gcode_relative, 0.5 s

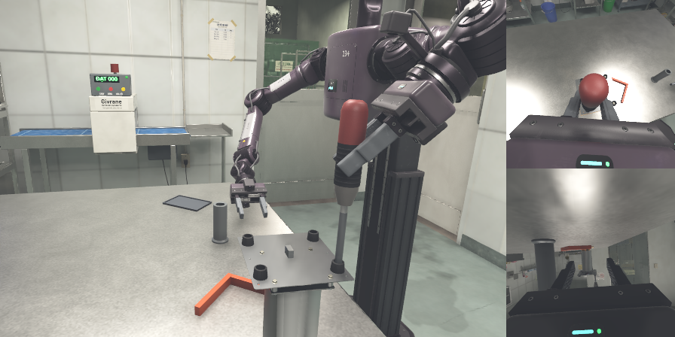R 422 79 61, 7 94 -33, -100 7 -1, 60. L 455 611 348, 64 -24 -73, -36 -93 -1, 33. Base. Camera 687 989 447, -27 -93 -25, -96 27 3

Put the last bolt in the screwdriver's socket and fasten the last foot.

T2 G91 G1 X0.0 Y0.0 Z0.0 A0.0 B0.0 C0.0 S0.4
